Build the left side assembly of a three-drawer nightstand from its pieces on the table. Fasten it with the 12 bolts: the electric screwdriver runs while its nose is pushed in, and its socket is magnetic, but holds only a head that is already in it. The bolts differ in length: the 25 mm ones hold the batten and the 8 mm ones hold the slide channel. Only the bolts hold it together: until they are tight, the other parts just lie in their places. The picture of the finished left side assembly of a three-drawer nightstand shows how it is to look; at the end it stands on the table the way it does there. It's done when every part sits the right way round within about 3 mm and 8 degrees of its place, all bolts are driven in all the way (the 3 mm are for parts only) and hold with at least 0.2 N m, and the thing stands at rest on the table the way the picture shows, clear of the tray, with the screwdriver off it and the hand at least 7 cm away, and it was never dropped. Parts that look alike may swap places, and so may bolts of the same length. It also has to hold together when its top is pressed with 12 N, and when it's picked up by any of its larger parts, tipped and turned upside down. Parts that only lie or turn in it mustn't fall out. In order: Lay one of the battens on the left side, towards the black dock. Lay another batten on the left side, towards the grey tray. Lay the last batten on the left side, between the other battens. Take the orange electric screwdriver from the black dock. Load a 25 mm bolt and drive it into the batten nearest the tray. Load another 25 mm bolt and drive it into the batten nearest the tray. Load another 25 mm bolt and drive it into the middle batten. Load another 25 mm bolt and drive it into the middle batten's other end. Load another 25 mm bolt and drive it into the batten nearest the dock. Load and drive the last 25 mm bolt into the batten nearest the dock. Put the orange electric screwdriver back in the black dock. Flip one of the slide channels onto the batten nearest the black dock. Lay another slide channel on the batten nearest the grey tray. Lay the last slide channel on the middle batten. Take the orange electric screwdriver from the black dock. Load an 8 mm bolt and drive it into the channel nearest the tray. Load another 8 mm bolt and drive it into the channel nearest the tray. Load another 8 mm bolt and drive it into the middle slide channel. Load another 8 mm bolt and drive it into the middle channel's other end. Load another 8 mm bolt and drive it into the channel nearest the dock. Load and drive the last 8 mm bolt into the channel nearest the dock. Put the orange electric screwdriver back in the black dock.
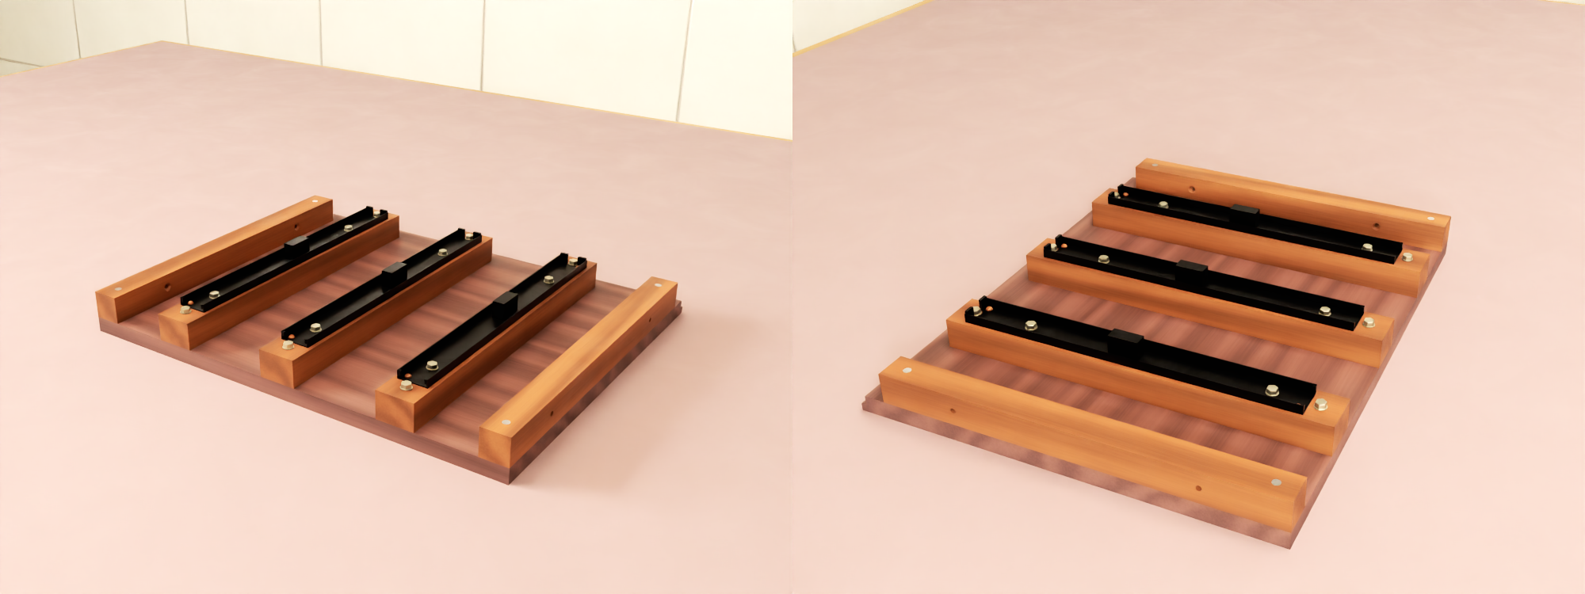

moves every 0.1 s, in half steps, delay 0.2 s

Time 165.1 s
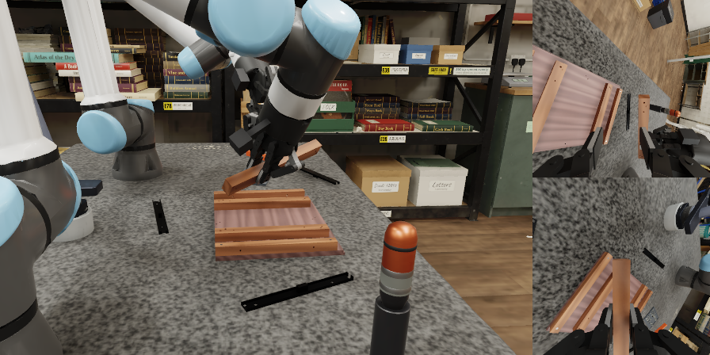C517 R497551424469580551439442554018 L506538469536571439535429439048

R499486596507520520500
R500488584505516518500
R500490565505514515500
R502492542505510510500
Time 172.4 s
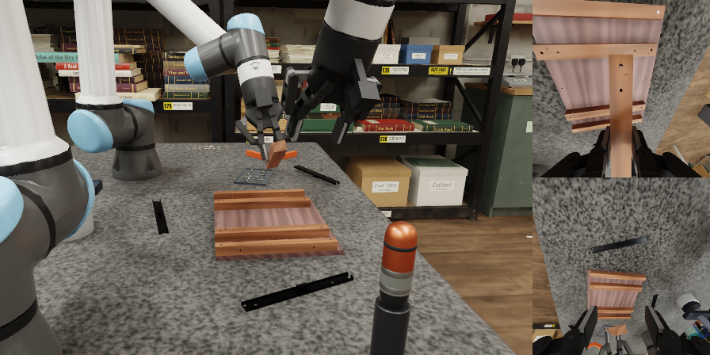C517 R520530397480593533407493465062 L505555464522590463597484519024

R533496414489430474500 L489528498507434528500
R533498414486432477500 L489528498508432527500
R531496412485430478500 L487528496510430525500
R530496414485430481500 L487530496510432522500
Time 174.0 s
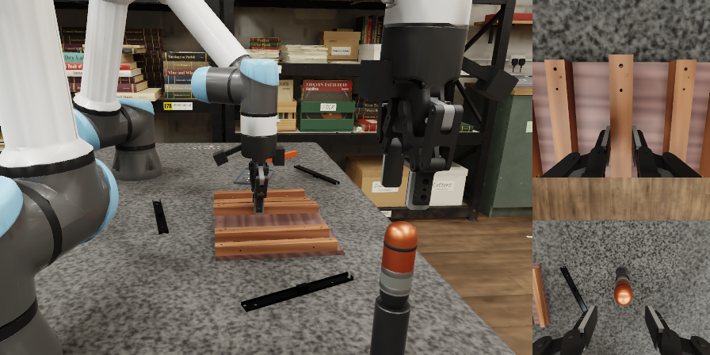C517 R537535352499600499509500400062 L497583462500600499487501599024

hold
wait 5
L500504500
L503514500501500499500
L503522500
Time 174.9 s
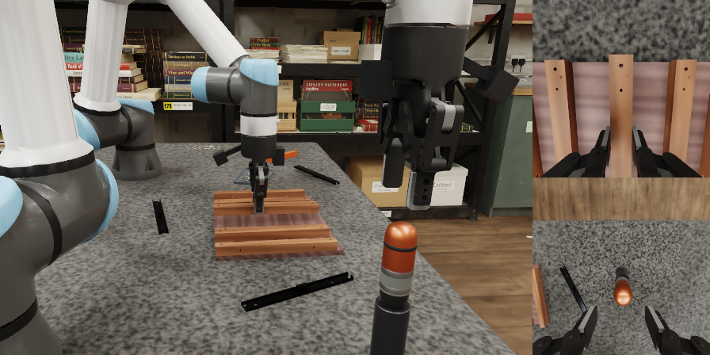C517 R537535351499600499509499400062 L497583462500600499487501599024

L501522499
L501518499
L500512500
L500506500
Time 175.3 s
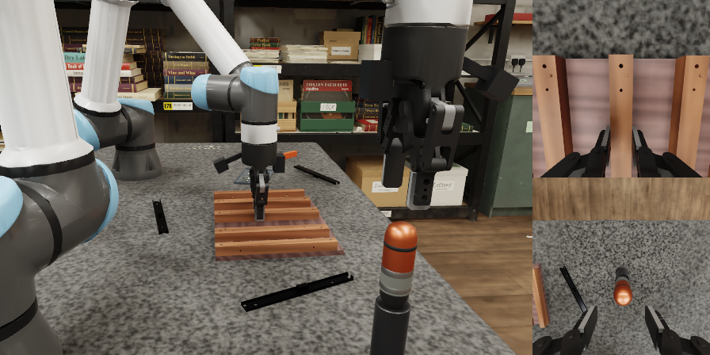C517 R537535351499600499509499400062 L497587462500600500487500599024

hold
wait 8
L500506500500500500517
hold
hold
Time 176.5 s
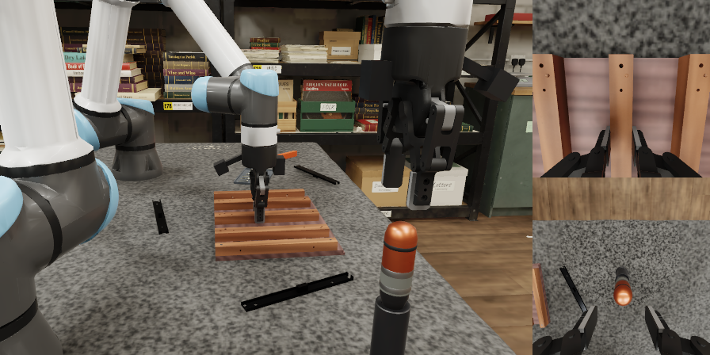C517 R537535351499600499509499400062 L497588462500600500487500599026

hold
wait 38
R500502500
R500508500
R500518497
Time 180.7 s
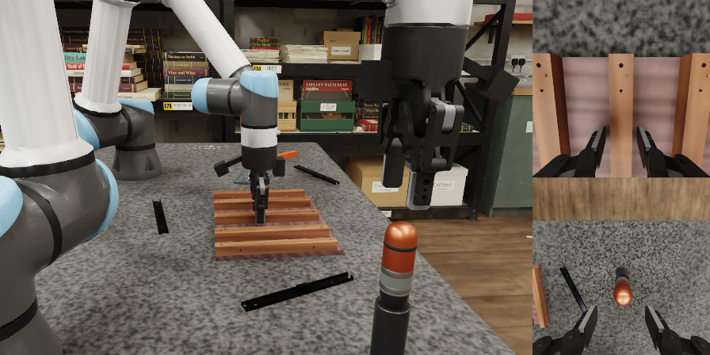C517 R537535351499600499509499400062 L497589462500600500487500599041

R500534497
R498550496
R500562497
R500564500
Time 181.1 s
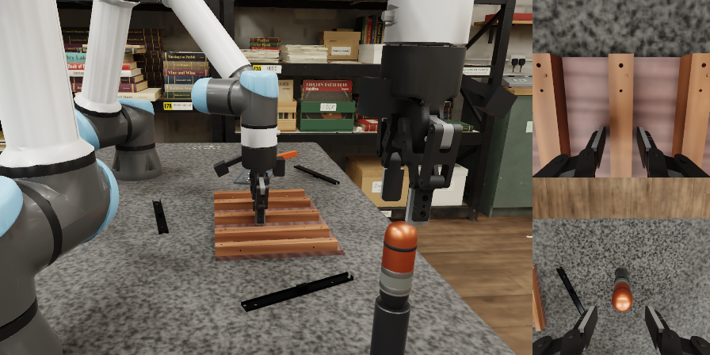C517 R537541351499600499509500400062 L497589462500600500487500599041

R500556500
R500546500
R500532500
R499520501
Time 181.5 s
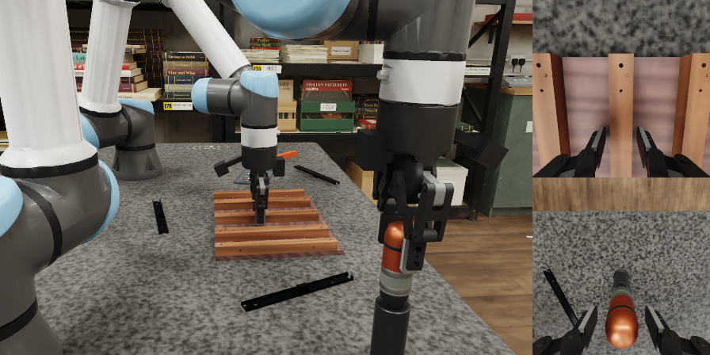C517 R537553351499600499509500400062 L497589462500600500487500599041

R500508500
R500504500501500499460
R500500500501500499460
R500500500500500500460
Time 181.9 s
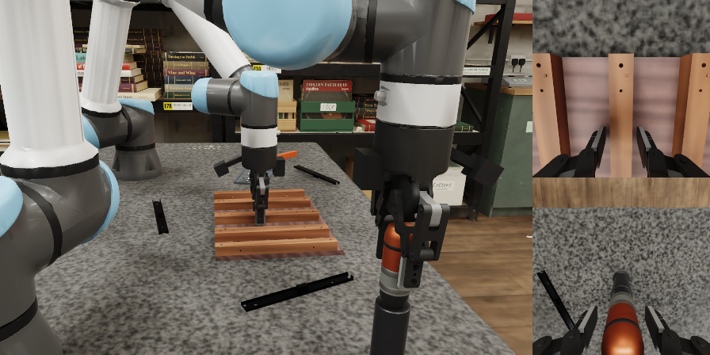C517 R537557351499600499509500400062 L497589462500600500487500599041

R500500500500500500490
R500500500500500500490
R500500500500500500490
hold
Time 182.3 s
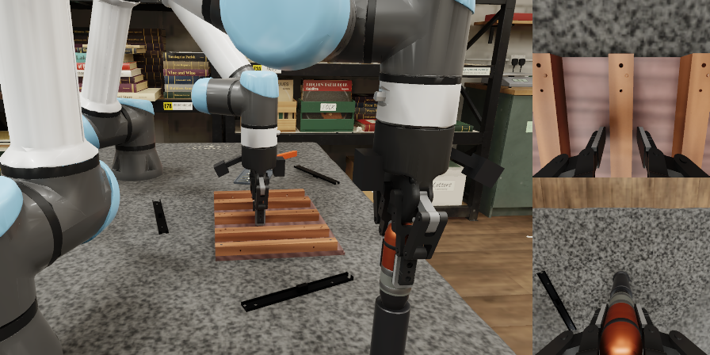C517 R537557351499600500509500400035 L497589462500600500487500599041

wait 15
R500498500 L500496500
R499488501 L499486501
R499470501 L500470503
R500442500 L500446508
R501422499 L500436524500502500500
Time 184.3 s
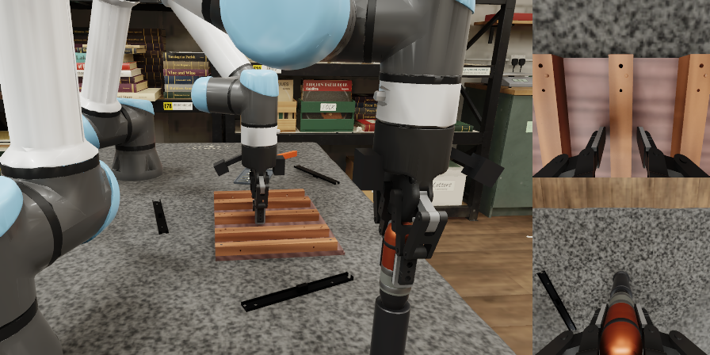C517 R537557351499600500509500400035 L497587462500600500487500599041

R501408499 L501448558500506500500
R499402504 L503468589501508501500
R488402516 L502484602501510501500
R475416531 L503492603500510500467
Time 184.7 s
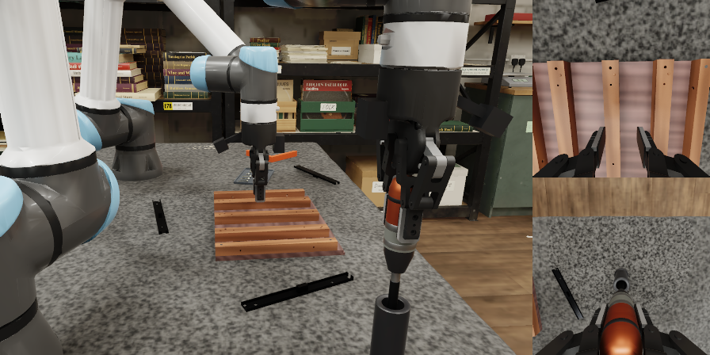C517 R537541351500600500509500400035 L497576468501600500489500599041

R454448550 L503496603500510500500
R439478567 L503498603501510501500
R434494573 L503500603501510501500
R437498570 L504500606503510500500
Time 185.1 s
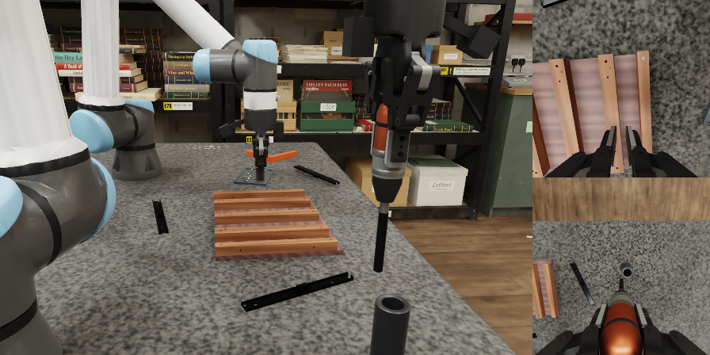C517 R531525357500600500509500400035 L498573490501600499497501600005

R446500559 L503500603503510500500
R458500546 L503500603501510501500
R476500529 L503500603501510501500
R487500518 L502500602503510500500
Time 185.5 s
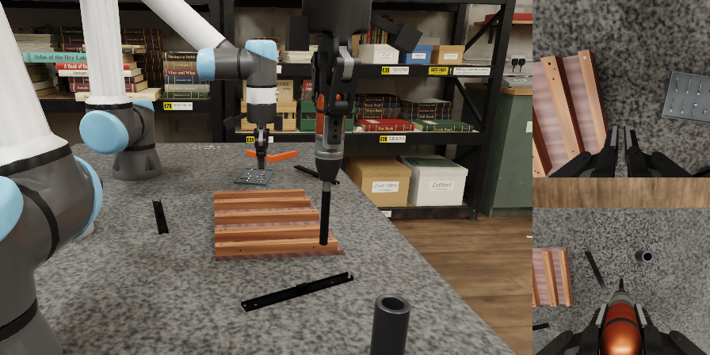C517 R518524372500600499509499400035 L498573512501600499504501600007

R493498507 L502502602503512500500
L502502596503510500500
L503502583501508501500
L503500565501506501500
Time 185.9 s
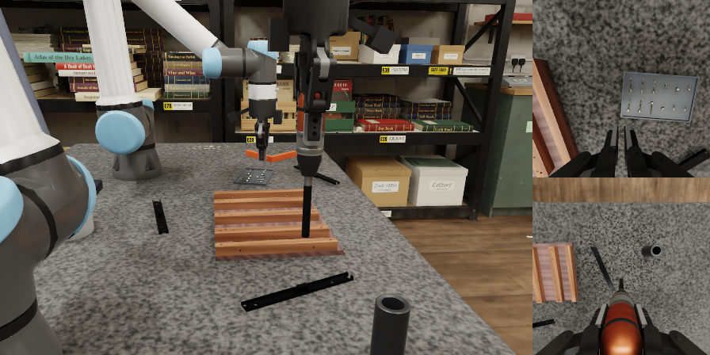C517 R514524376499600500509500400035 L499573534501600498512501599007

L502500542503504500500
L501500525503502500500
hold
hold
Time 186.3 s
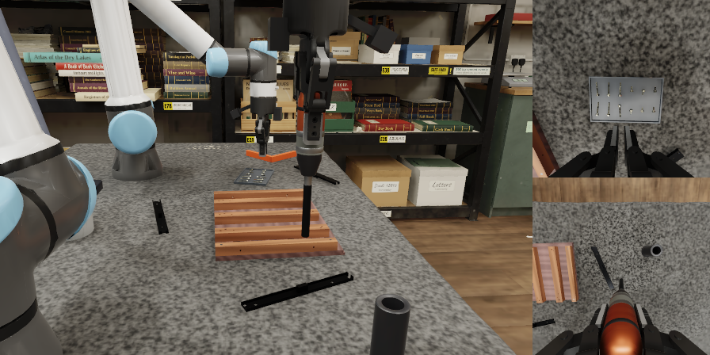C517 R514524376499600500509500400035 L499573548501600498517501599007

hold
hold
hold
hold
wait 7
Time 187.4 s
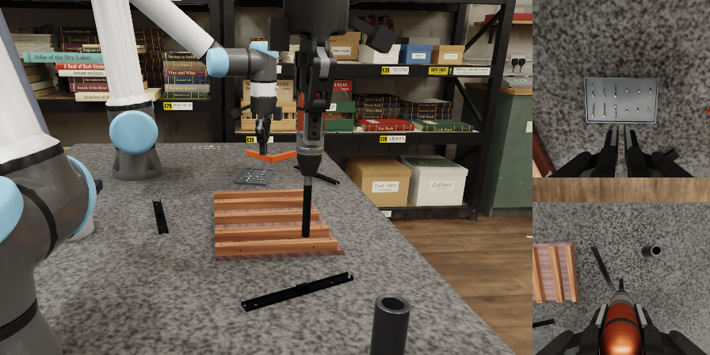C517 R514524376499600500509500400035 L499573550500600499517501599007

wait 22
R500500508 L497504497498500496500
R500500521 L494512489498498487500
R499500543 L494526486496496478500
R496500567 L495538487496494469500
R497500587 L497538494496494469500
R496500599 L500528497497496476500
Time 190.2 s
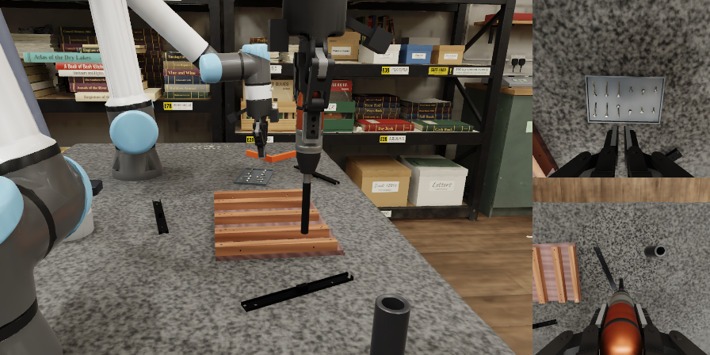C517 R514525381499600499509500400035 L498576548509600498516501599007

R496502605 L500516500497498486500
R496502605
R496500605 L500502500
R497502608
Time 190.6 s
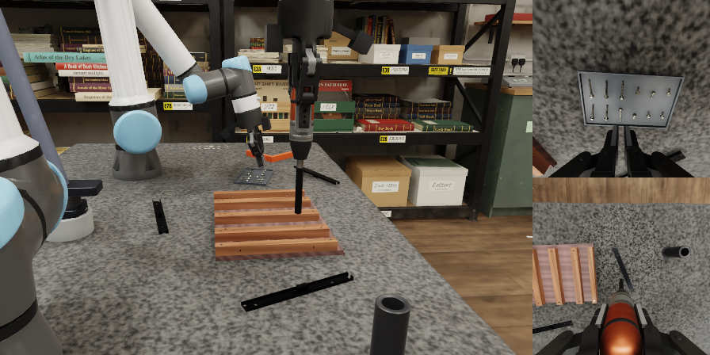C517 R513525401500600498509498400035 L498582547526596496513501599007

R497502608
R498502606
R499502605
R498502606
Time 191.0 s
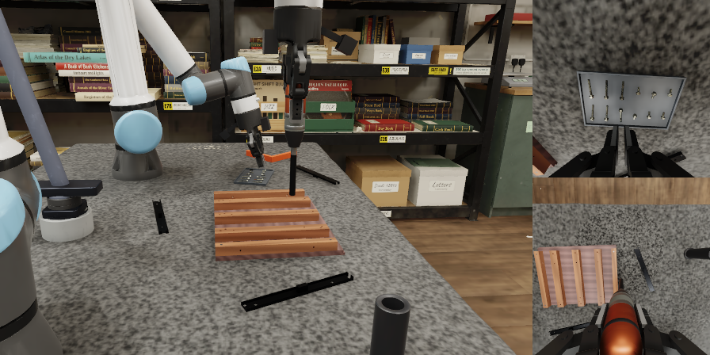C517 R512526424500600498509498400035 L498582547527596496513501599007

R498500606
R498502606
R498502606
R496502605
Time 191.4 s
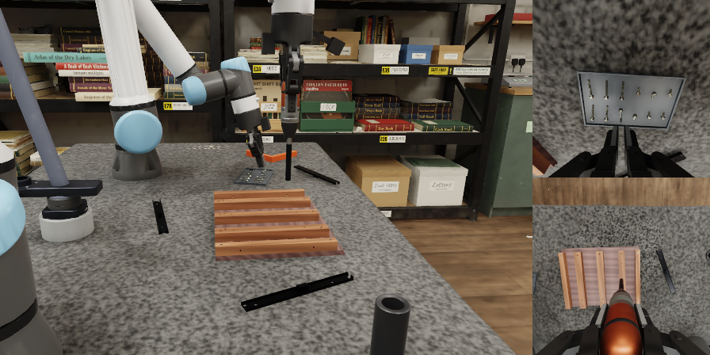C517 R511526447500600498509498400035 L498582547526596496513501599007

R496502605
R496502605
R498502603
R499502605
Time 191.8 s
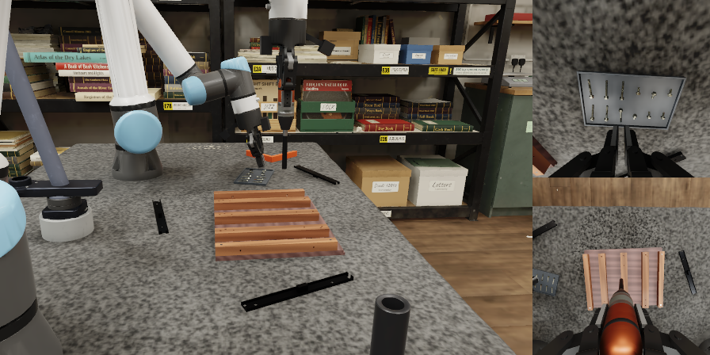C517 R510527470500600499509499400035 L498582547526596496513501599007

R499502605
R498500603
R499500594
R498500579
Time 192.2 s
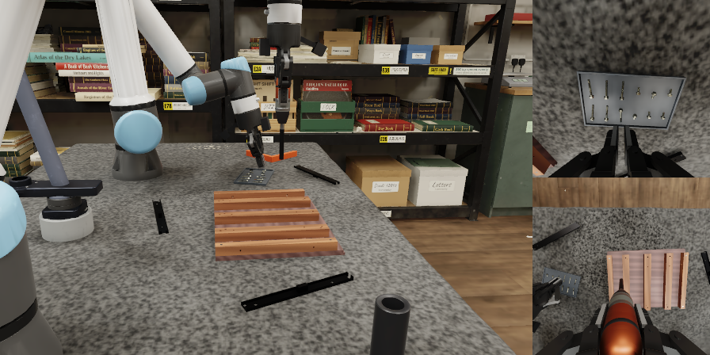C517 R510528493500600499509499400035 L498582547526596496513501599007

R500500557
R500500535
R499500518
hold
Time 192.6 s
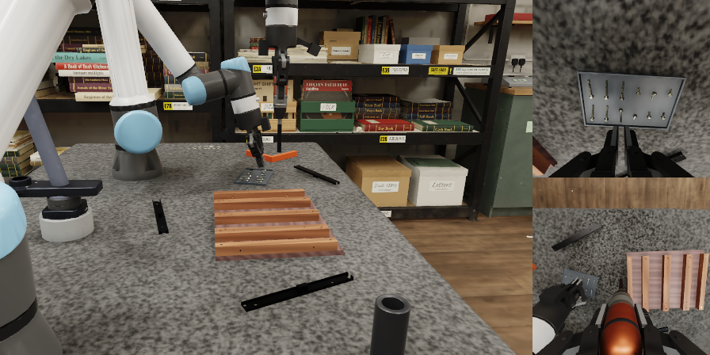C517 R509528510500600499509499400035 L498582547526596496513501599007

hold
hold
hold
hold
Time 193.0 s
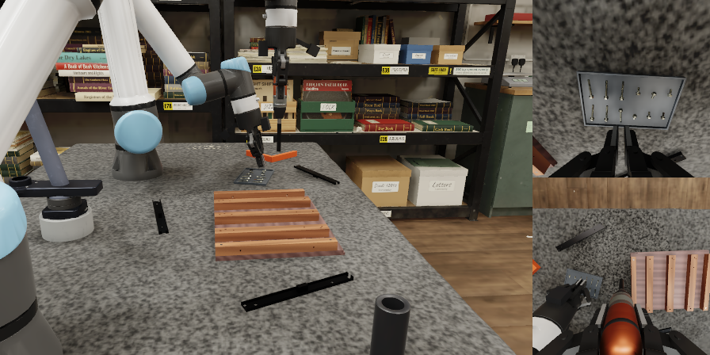C517 R509528512500600499509499400035 L498582547526596496513501599007

R500498500
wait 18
L500502500
L501512499
L501524499
L501530499
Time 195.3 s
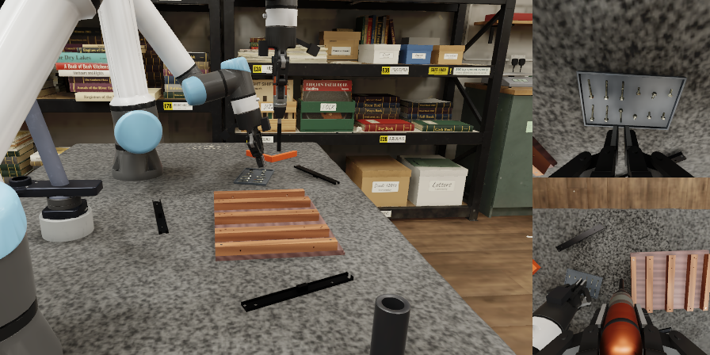C517 R509528512500600499509499400035 L498583547527596496513501599007

L500528497501502499500
L500522500
L500516500
hold
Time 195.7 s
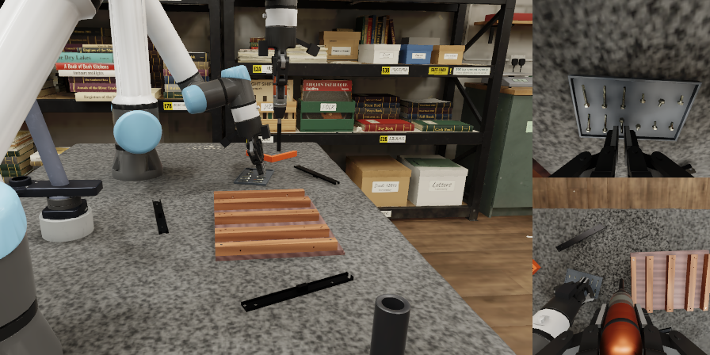C517 R509528512500600499509499400035 L498589547527596496514500599007

hold
hold
L500504500499500501495
hold
L500504500500500500500
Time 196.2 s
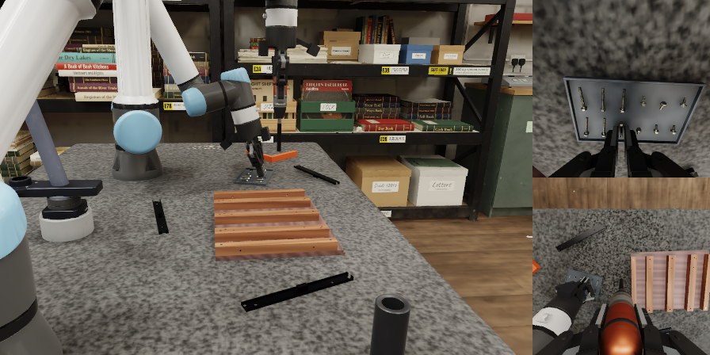C517 R509528512500600499509499400035 L498590547527596496514500599007

hold
L499502499
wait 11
L499492499
L499476499499498501500
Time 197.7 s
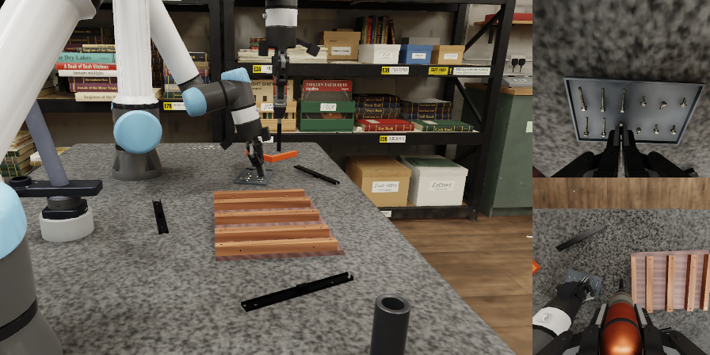C517 R509528512500600499509499400035 L498590547527596496514500599002

L503454497495494506500
L505438494486490512500
L512440487470476524500
L517452478457464539500
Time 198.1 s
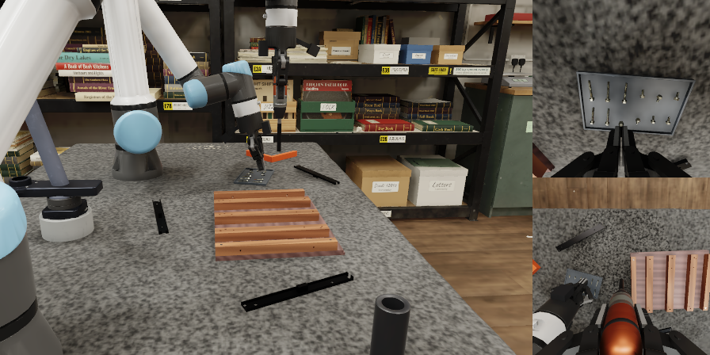C517 R509528512500600499509499400035 L498583546524597494511504599002

L519458474453460549500
R500498500 L520462472454458553500
L525470469456458557500
L528478466458460561500
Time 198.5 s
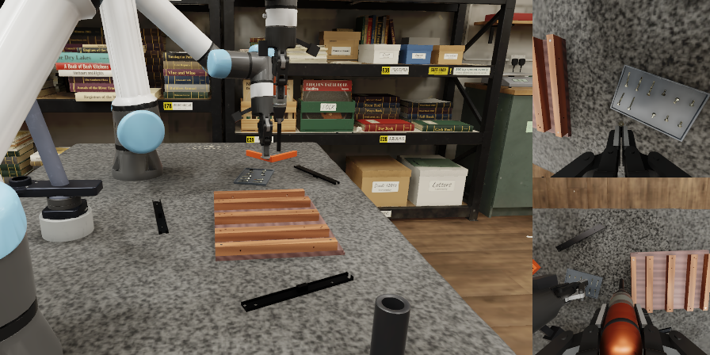C517 R509528512500600499509499400035 L502573542502595469480531593002

L529486465461464564500
L534492463465466565500
L535494462466470570500
L532496462469474572500
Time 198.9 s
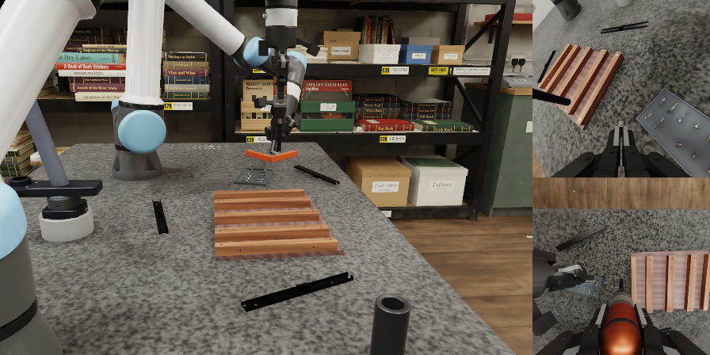C517 R509528512500600499509499400035 L508569534476577441440536571002

L526498456474478573500
L520502451478482566500
L502510448484488545500
L485516448492494520500
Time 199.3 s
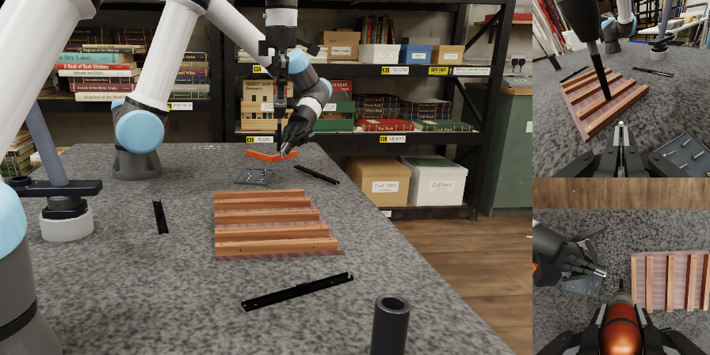C517 R509528512500600499509499400035 L514568526457546422416510553002

L481516461497498506500
L488510478
L494504492
hold
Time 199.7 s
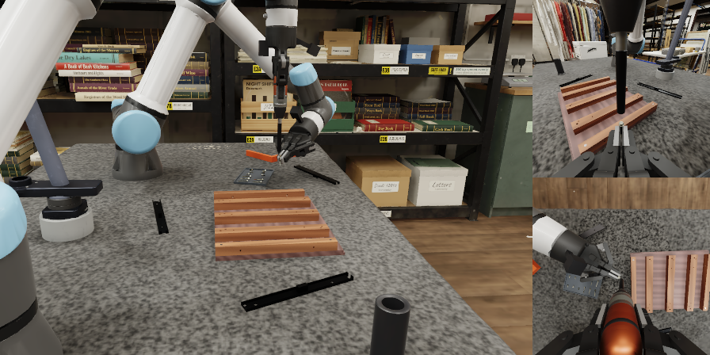C517 R509528512500600499509499400035 L512570516454534418413500549002

hold
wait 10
R501502501
R503508506
R503512506
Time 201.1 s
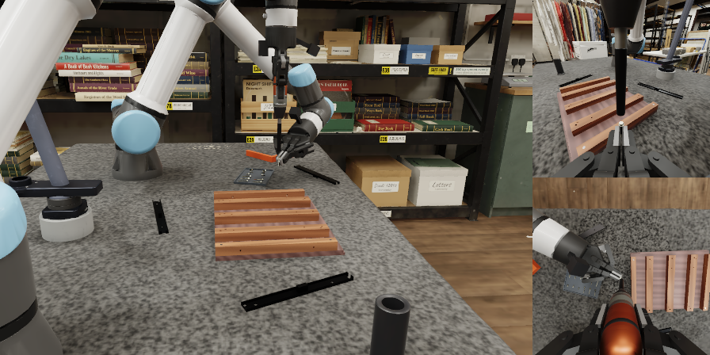C517 R509528512500600499509499400035 L511571516454535418413500549002

R500510503
R500506500
R500506500
R500504500500488500500
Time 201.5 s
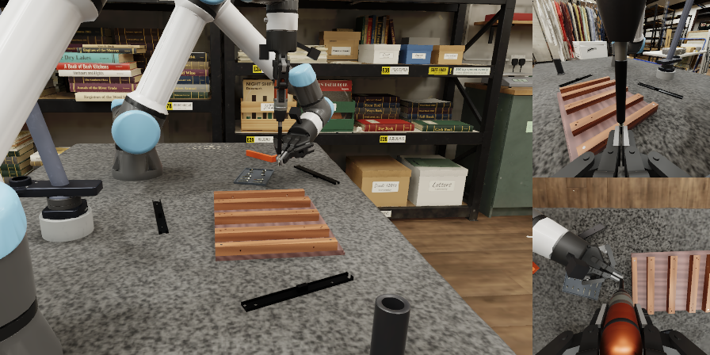C517 R509531513500600499509499400035 L511571516454535418413500549002

R500502500500474500500
R500500500500466500500
R500498500500464500500
R500498500500462500500
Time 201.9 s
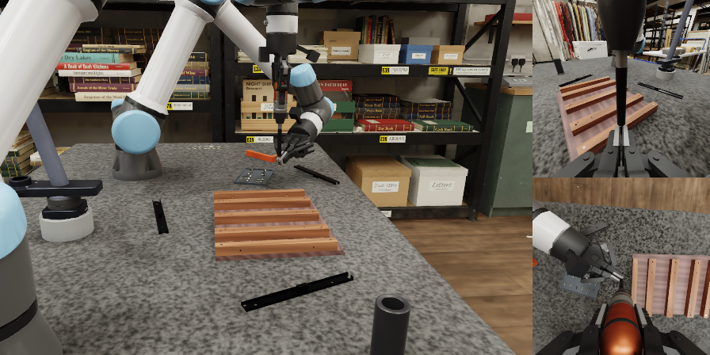C517 R509532513500600499518499402035 L511571516454535418413500549002

R500500500501462499500
R500500500501464499500
R501498499500464500500
R501498499500464500500
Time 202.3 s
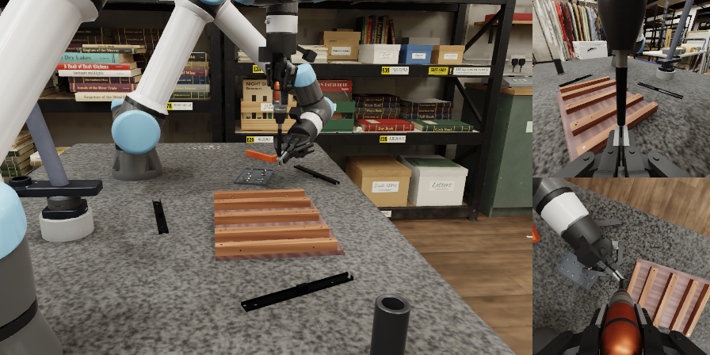C517 R509532513500600499545499411035 L511571516454535418413500549002

R501500499500464500500
R500500500500462500500
R500500500500464500500
R500498500501464499500
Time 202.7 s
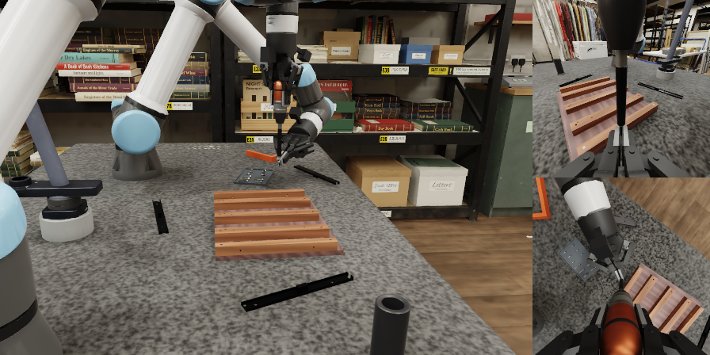C517 R509532513500600499567499426035 L511571516454535418413500549002

R500498500501464499500
R500498500500464500500
R500500500500464500500
R500500500500482500500
